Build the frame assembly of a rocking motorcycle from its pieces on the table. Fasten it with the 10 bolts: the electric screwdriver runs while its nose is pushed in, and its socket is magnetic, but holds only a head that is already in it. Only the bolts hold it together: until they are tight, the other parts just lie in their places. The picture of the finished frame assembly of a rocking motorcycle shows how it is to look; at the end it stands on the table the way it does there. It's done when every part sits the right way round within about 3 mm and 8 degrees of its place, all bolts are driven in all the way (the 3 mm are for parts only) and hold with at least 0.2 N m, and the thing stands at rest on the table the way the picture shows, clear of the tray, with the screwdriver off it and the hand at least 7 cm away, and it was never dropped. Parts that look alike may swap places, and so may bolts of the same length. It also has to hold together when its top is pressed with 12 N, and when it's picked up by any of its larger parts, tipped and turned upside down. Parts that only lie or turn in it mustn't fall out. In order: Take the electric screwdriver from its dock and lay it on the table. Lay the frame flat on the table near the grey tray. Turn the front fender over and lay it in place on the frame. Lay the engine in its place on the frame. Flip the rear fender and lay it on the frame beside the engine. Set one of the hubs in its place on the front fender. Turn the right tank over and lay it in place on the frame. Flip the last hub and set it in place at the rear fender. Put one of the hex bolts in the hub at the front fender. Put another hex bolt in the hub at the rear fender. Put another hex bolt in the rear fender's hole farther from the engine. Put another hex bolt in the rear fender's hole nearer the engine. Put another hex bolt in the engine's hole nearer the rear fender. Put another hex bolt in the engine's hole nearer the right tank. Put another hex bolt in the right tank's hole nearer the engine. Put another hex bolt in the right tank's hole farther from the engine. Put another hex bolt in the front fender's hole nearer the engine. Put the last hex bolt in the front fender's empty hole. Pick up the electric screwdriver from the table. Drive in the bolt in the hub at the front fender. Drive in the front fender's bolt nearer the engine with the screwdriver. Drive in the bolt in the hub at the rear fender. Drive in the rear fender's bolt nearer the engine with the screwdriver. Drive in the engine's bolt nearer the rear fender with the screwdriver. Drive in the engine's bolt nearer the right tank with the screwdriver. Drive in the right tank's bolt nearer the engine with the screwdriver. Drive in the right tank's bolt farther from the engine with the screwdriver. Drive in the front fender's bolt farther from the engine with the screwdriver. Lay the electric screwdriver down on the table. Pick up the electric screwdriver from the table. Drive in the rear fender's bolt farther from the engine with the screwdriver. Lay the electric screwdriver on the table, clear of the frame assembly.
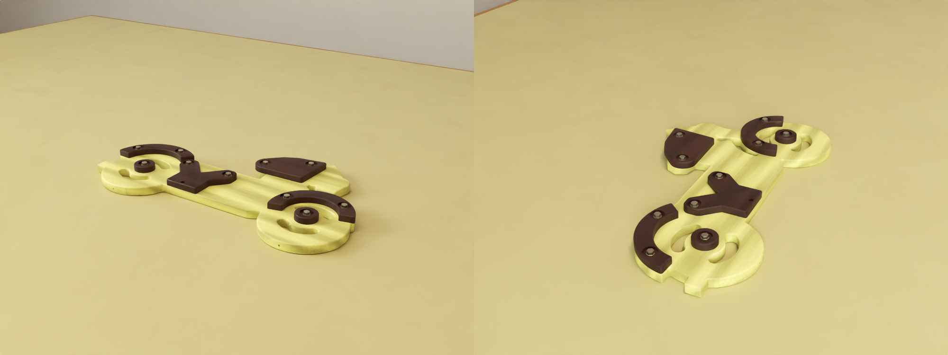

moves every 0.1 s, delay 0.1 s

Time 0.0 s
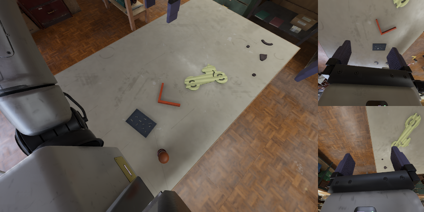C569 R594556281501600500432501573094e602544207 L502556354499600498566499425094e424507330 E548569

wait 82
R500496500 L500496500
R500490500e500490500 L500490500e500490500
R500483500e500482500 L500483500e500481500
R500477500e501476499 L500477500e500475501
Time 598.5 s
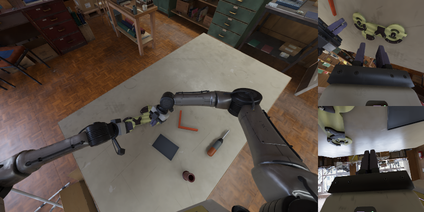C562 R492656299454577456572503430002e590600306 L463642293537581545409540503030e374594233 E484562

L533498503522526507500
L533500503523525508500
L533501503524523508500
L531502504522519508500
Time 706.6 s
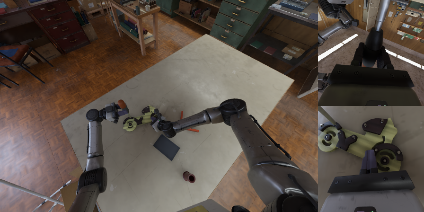C562 R490680320443560556570500571000e587613300 L453645323596495528472499596035e427649231 E484562

L500503498
L500503497
L500502497
L501502497
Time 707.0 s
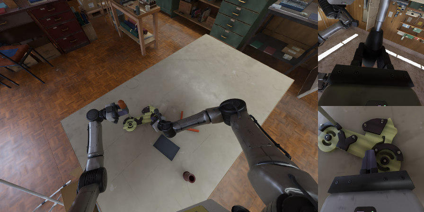C562 R490680320443560556570500571000e587613300 L453646323596494528472500596035e427649231 E484562

hold
L501502498
hold
hold
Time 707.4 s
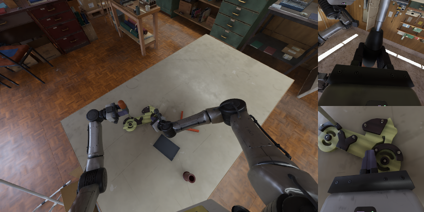C562 R490680320443560556570500571000e587613300 L453646322596495528472499596035e427649230 E484562

L500504498
hold
L500504498
hold
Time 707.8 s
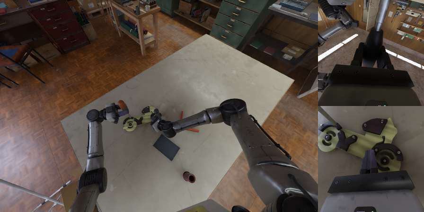C562 R490680320443560556570500571000e587613300 L453646323596494528472499596035e427649231 E484562

hold
hold
hold
hold
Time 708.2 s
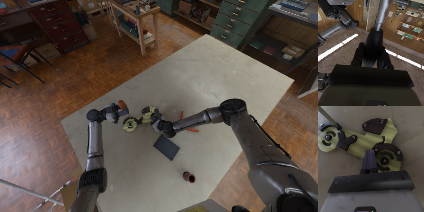C562 R490680320443560556570500571000e587613300 L453646323596494528472500596035e427649231 E484562

hold
hold
L501503498
hold
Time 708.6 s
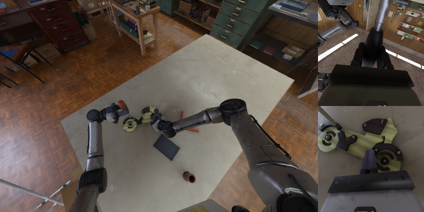C562 R490680320443560556570500571000e587613300 L453646323596494528472500596035e427649231 E484562

L501503499
hold
hold
hold
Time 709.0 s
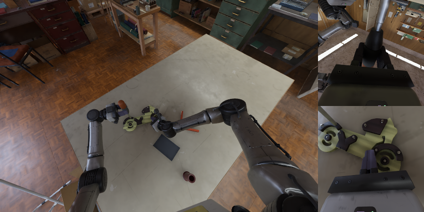C562 R490680320443560556570500571000e587613300 L453646323596495528472500596035e427649231 E484562

hold
hold
L500503497
hold
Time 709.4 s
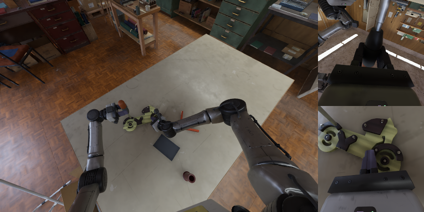C562 R490680320443560556570500571000e587613300 L453647323596495528472500596035e427649231 E484562

hold
L501503498
hold
hold
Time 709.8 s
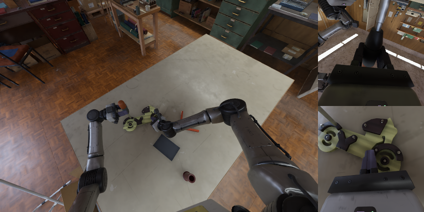C562 R490680320443560556570500571000e587613300 L453647323596495528472500596035e427649231 E484562

hold
hold
hold
hold
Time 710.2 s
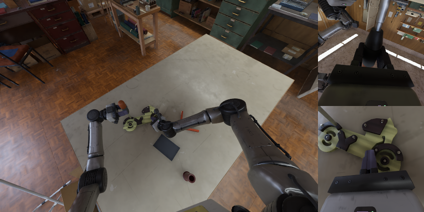C562 R490680320443560556570500571000e587613300 L453647323596495528472500596035e427649231 E484562

hold
hold
hold
hold
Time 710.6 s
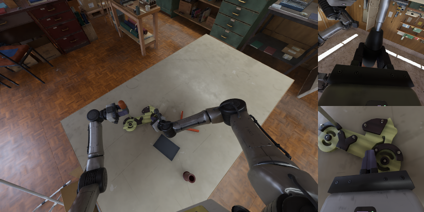C562 R490680320443560556570500571000e587613300 L453647323596495528472500596035e427649231 E484562

hold
hold
L501503498
hold
hold
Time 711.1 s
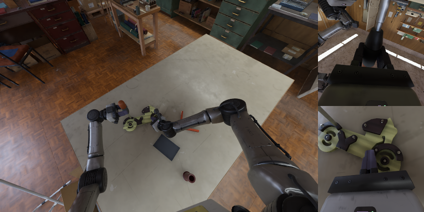C562 R490680320443560556570500571000e587613300 L453647323596495528472500596035e427649231 E484562

hold
hold
hold
L500503498
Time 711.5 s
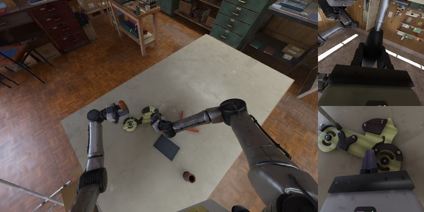C562 R490680320443560556570500571000e587613300 L453647323596495528472500596035e427649231 E484562

hold
hold
L501503498
hold
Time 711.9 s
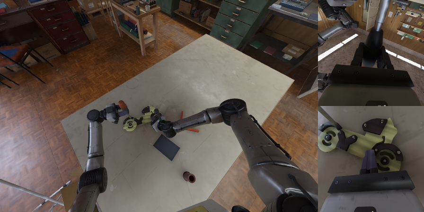C562 R490680320443560556570500571000e587613300 L453647323596495528472500596035e427649231 E484562

hold
L500503498
hold
hold
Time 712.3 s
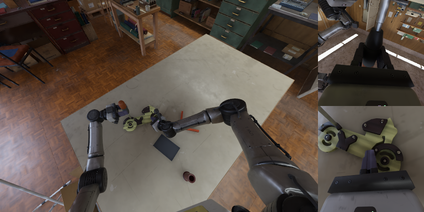C562 R490680320443560556570500571000e587613300 L453647323596494528472500596035e427649231 E484562

L501503498
hold
hold
L500504498
